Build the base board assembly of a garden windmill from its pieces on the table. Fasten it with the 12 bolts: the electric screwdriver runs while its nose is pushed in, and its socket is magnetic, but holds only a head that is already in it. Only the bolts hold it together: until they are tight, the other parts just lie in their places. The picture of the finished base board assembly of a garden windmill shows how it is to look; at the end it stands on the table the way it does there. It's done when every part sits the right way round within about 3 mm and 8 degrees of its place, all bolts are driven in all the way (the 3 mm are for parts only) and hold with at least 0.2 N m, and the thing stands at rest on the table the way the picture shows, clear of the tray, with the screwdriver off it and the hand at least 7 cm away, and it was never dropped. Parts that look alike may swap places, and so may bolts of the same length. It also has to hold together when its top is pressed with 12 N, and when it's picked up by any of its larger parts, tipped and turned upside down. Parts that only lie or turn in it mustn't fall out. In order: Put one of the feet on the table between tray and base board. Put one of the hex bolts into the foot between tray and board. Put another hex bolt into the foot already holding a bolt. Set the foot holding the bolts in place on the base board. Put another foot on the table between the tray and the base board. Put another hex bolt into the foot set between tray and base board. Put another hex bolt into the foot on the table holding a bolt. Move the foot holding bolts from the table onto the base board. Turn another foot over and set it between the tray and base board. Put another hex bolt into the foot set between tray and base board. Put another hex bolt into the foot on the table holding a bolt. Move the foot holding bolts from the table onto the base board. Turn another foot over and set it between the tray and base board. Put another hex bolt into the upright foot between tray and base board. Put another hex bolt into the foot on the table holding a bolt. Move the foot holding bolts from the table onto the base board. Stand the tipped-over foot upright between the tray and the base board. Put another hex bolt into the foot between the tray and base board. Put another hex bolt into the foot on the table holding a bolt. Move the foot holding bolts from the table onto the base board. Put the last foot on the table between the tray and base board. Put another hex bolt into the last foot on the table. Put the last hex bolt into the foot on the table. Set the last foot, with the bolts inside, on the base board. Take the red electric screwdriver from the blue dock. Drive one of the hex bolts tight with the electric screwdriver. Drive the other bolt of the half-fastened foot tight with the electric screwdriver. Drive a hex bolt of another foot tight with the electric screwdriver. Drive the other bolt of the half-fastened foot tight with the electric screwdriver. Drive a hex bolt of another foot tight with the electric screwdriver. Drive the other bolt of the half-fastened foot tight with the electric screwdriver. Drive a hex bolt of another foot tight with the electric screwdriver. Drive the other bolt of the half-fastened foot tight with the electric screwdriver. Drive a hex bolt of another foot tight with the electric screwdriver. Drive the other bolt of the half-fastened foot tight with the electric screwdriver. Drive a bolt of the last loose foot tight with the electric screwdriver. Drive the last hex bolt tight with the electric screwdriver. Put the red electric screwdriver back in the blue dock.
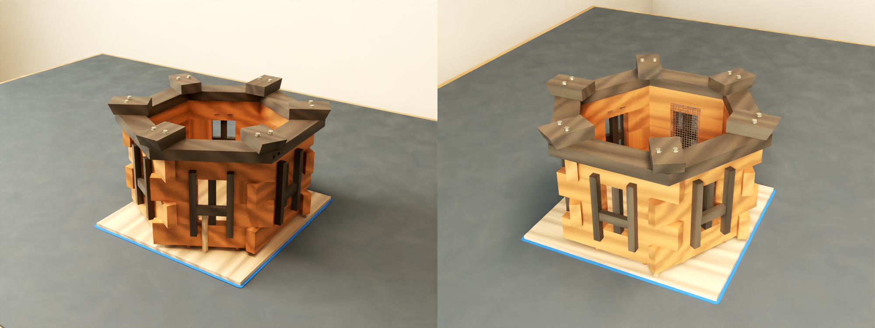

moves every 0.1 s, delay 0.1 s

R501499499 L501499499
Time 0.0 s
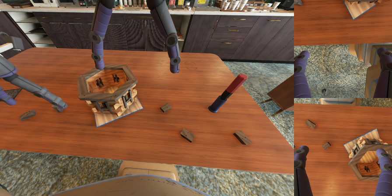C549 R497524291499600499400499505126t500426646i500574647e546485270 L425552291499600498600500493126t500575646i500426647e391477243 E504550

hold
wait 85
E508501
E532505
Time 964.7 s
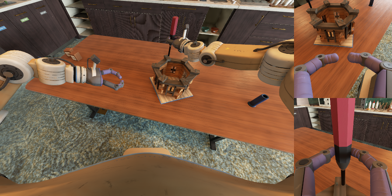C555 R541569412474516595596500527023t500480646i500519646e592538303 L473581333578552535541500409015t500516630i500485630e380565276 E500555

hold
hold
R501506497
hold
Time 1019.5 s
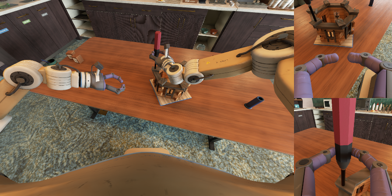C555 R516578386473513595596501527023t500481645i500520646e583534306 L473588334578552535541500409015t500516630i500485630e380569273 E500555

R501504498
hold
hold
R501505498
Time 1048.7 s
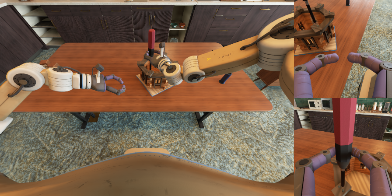C555 R508573379466514593594500534023t500481645i500520646e580527305 L473590333578552535541500409015t500516630i500485630e380570272 E500555

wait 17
Rt500525489
hold
hold
hold
hold
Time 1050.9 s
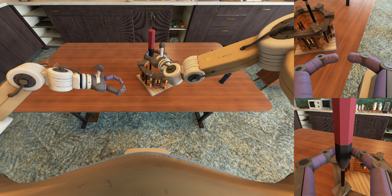C555 R508573379466514593594500534023t500480646i500520646e580527305 L473590333578552535541500409015t500516630i500485630e380570272 E500555

hold
Rt500526488
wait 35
R502499498
R503503496
R503506494
R503507495i500462478
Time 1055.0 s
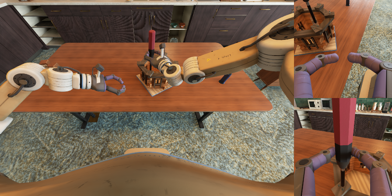C555 R508574378466513593594500534023t500480646i500520646e580527305 L473590333578552535541500409015t500516630i500485630e380570272 E500555

R502506496
hold
Ri500462479
hold
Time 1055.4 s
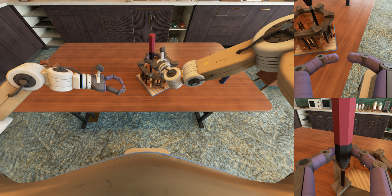C555 R508577377466514593594500534023t500480646i500519646e579528305 L473590333578552535541500409015t500516630i500485630e380570272 E500555

hold
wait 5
R501499499
R501501499
R501503499
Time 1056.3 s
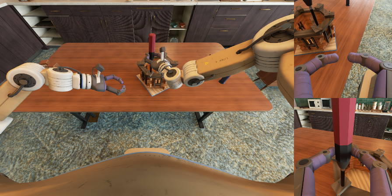C555 R508577377466514593594500534023t500480646i500519646e579528305 L473590333578552535541500409015t500516630i500485630e380570272 E500555

R501504499
R501506498
hold
R501504498
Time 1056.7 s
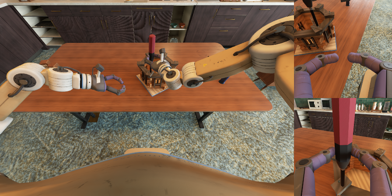C555 R508578378466513593594501534023t500480646i500519646e578529306 L473590334578552535541500409015t500516630i500485630e380570273 E500555

hold
hold
hold
hold
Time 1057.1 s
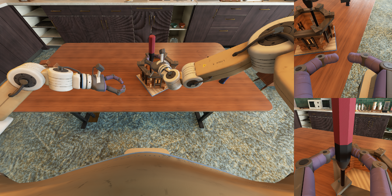C555 R508578378466513593594501534023t500480646i500519646e578529306 L473590334578552535541500409015t500516630i500485630e380570273 E500555

Re496498500
R501503498
R501503498
R502504498
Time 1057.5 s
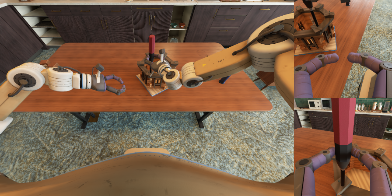C555 R508579378466513593594500534023t500480646i500519646e577528306 L473590334578552535541500409015t500516630i500485630e380570273 E500555

R502504498
R501504498
hold
R501504498
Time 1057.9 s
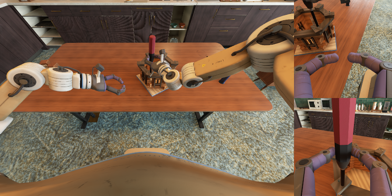C555 R508579378466513593594501534023t500480646i500519646e577528306 L473590334578552535541500409015t500516630i500485630e380570273 E500555

hold
R501504498
hold
R501504497
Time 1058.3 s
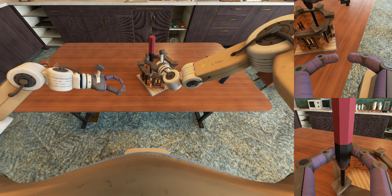C555 R508579378466513593594501534023t500480646i500519646e576529306 L473590334578552535541500409015t500516630i500485630e380570273 E500555

hold
R501504498
hold
hold
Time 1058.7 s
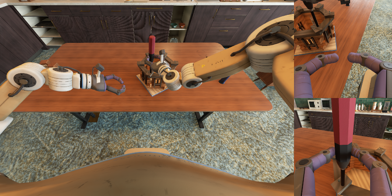C555 R508579378466513593594501534023t500480646i500519646e576529306 L473590334578552535541500409015t500516630i500485630e380570273 E500555

hold
R502504497
hold
R501504498
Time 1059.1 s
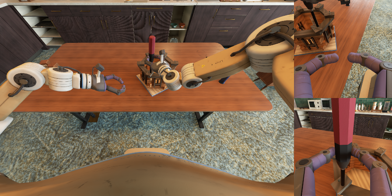C555 R509580378466513593594501534023t500480646i500519646e576529306 L473590334578552535541500409015t500516630i500485630e380570273 E500555

hold
R501504498
hold
hold
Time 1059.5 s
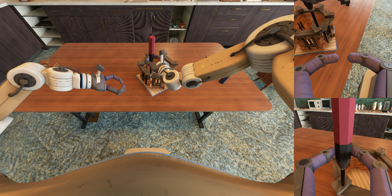C555 R508580378466513593594501534023t500480646i500519646e576529306 L473590334578552535541500409015t500516630i500485630e381570273 E500555

hold
hold
R501504498
hold
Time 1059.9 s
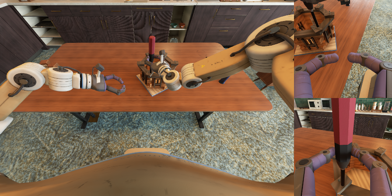C555 R508580378466513593594501534023t500480646i500519646e576529306 L473590334578552535541500409015t500516630i500485630e380570273 E500555

hold
R502504498
hold
hold
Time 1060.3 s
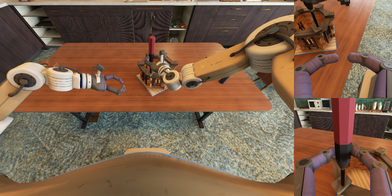C555 R508580378466513593594501534023t500480646i500519646e576529306 L473590334578552535541500409015t500516630i500485630e380570273 E500555

R501504498
hold
R501504497
hold
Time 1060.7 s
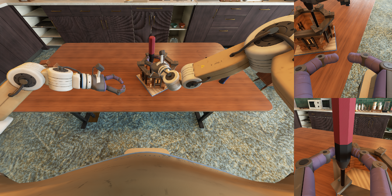C555 R508580378466513593594501534023t500480646i500519646e576529306 L473590334578552535541500409015t500516630i500485630e381570273 E500555

hold
hold
R501504498
hold
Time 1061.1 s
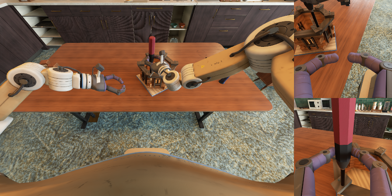C555 R508580378466513593594501534023t500480646i500519646e576529306 L473590334578552535541500409015t500516630i500485630e380570273 E500555

hold
hold
R502504498
hold
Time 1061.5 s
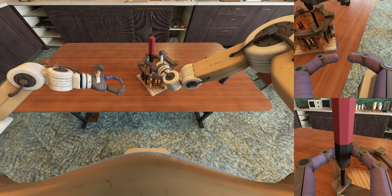C555 R508580378466513593594501534023t500480646i500519646e576529306 L473590334578552535541500409015t500516630i500485630e380570273 E500555

R501504498
R501504498
hold
hold
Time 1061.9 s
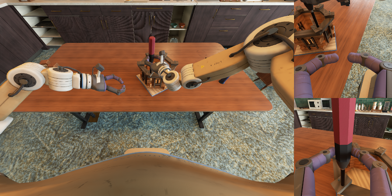C555 R508580378466513593594501534023t500480646i500519646e576529306 L473590334578552535541500409015t500516630i500485630e381570273 E500555

hold
hold
hold
R501504498
